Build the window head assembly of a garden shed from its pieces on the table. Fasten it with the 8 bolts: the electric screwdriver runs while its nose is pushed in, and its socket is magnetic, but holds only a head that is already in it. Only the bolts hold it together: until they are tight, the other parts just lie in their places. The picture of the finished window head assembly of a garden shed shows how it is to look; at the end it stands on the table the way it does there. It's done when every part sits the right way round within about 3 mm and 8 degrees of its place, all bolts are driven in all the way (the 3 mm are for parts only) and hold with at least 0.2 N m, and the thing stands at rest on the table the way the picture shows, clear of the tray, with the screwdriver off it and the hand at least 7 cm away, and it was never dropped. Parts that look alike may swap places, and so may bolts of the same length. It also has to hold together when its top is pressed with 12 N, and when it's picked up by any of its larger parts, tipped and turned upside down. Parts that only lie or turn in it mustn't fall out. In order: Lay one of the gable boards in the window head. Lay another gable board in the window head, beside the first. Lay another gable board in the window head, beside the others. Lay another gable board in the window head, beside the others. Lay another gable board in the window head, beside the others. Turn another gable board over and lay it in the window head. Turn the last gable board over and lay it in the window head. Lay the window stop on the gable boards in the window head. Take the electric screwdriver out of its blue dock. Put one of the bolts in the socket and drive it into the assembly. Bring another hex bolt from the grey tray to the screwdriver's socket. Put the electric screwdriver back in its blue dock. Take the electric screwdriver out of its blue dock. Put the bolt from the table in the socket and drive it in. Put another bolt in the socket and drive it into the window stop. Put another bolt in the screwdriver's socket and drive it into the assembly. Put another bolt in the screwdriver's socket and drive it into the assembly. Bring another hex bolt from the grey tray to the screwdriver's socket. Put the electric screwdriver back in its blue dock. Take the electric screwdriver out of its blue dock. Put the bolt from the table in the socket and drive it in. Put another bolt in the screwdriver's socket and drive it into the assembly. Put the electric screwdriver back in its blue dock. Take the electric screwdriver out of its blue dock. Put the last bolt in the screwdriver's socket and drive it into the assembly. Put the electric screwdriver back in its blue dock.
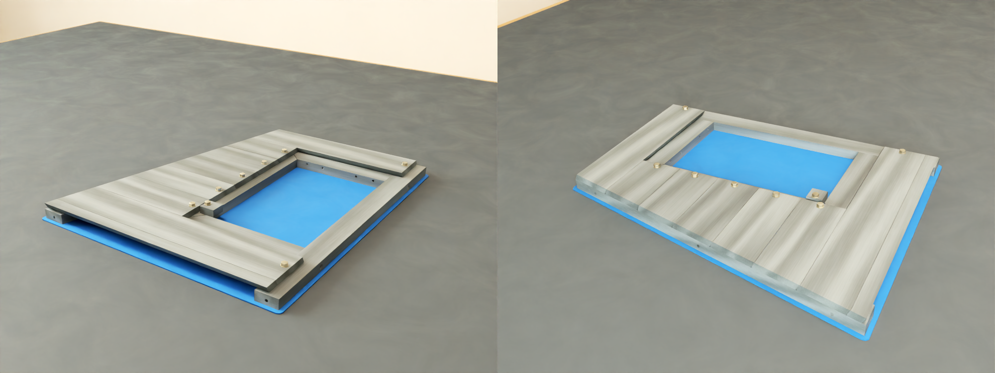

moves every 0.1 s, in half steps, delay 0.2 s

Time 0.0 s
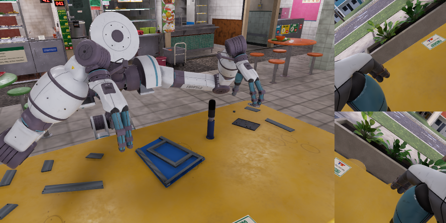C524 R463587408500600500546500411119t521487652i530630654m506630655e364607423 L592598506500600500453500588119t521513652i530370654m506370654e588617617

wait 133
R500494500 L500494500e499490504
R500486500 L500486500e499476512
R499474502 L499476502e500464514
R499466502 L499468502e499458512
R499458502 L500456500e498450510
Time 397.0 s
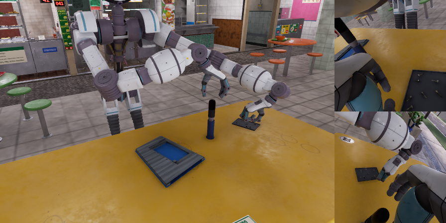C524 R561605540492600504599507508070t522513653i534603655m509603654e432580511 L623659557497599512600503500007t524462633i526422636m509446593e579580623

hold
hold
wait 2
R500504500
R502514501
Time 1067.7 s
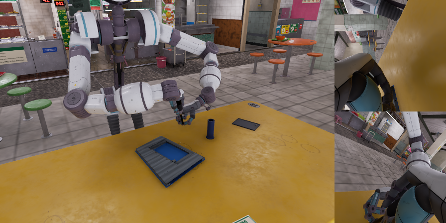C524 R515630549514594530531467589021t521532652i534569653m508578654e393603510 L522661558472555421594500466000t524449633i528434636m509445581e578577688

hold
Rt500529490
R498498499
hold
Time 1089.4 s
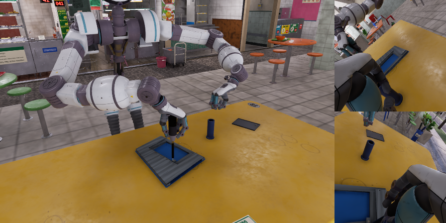C524 R505629478493600500596507527020t521532652i534569653m508578654e377582496 L578639563491598482581518556000t525457633i527426635m508446593e586554686

L563508503513466500500e503486499
L564514506512466499500
L564516506509464500500
L559524506509464500500
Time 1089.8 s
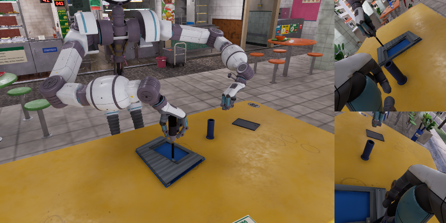C524 R505629478493600500596507527020t521532652i534569653m508578654e377582496 L592641564494599491564511576000t525457633i527426635m508446593e586551686

L559528506509464500500
L559530506507464499500
L558534508505464498500
L557536511504464500500
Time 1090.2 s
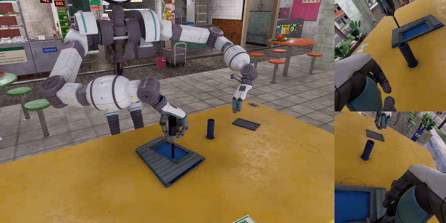C524 R505629478493600500596507527020t521532652i534569653m508578654e377582496 L606646565494600496540506591000t525457633i527426635m508446593e586552686

L553536514502464501500
L550536515502462501500
L550534515503462499500
L549534514502464501500
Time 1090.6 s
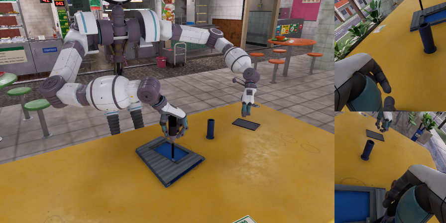C524 R505629478493600500596507527020t521532652i534569653m508578654e377582496 L619655568493600498510503599000t525457633i527426635m508446593e586553687

L550532517500464500500
L549530519500464500500
L547524518499462502500
L548518516499462502500
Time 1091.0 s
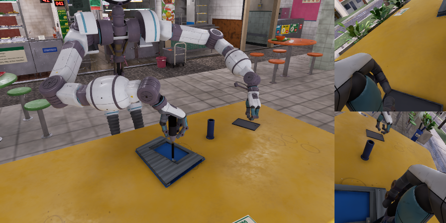C524 R505629478493600500596507527020t521532652i534569653m508578654e377582496 L630662571492600497482502598000t525457633i527426635m508446593e586554687

Ri499496499 L548514516499464502500
L544512514500468504500
L538510509501474503500
L530506507500482500500e503496493
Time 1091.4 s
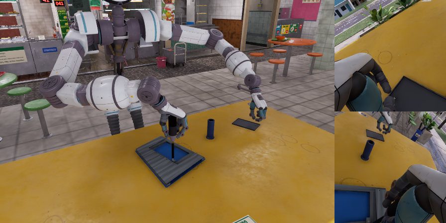C524 R505629478493600500596507527020t521532652i534569653m508578654e377582496 L640665574490599494457501590000t525457633i527426635m508446593e586555686

L516502503500490500500
L508498502
hold
hold
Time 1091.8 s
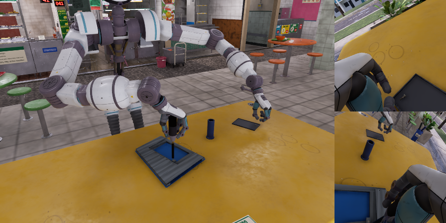C524 R505629478493600500596507527020t521532652i534569653m508578654e377582496 L643665575490599494451501587000t525457633i527426635m508446593e586555685

hold
hold
hold
hold
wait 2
